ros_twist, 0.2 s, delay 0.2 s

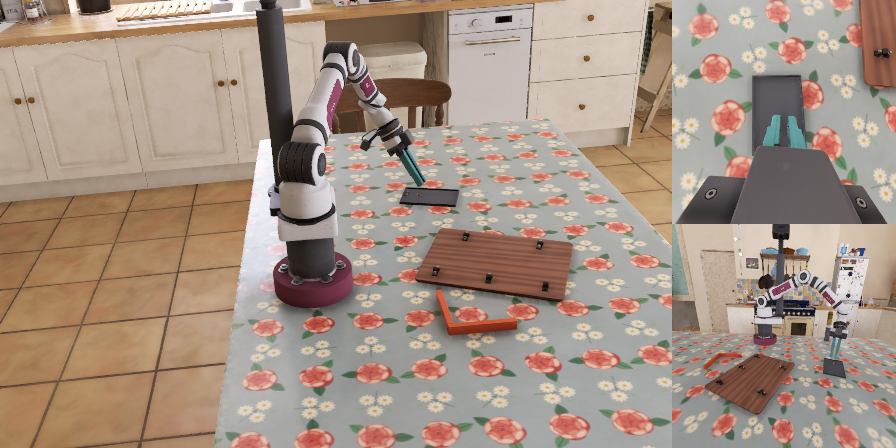R 291 400 54, 46 -23 -85, -41 -91 2, 10. Camera 45 -1306 819, 1 89 -46, 100 -4 -7

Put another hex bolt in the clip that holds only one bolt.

twist: {linear: {x: 0.000, y: 0.005, z: 0.009}, angular: {x: -0.15, y: -0.49, z: 0.01}}
gripper: {position: 0.010}
